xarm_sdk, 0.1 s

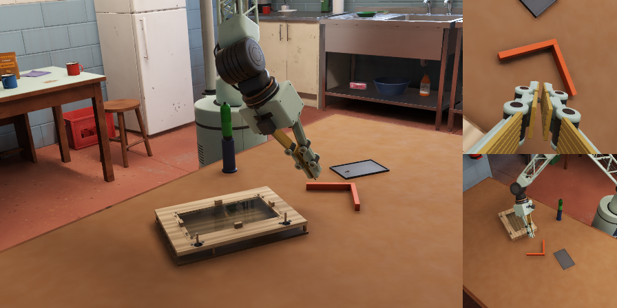R -25 -780 103, 52 0 -85, 54 -78 33, 5. Base. Camera -535 -1809 574, 26 90 -35, 95 -30 -5
arm.set_servo_cartesian([-25.1, -779.7, 102.7, 159.0, -24.2, 43.5])
arm.set_gripper_position(25)
base.move(0.0, 0.0, 0.0)

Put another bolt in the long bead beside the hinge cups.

arm.set_servo_cartesian([-51.1, -799.5, 105.6, 161.7, -16.6, 47.6])
arm.set_gripper_position(0)
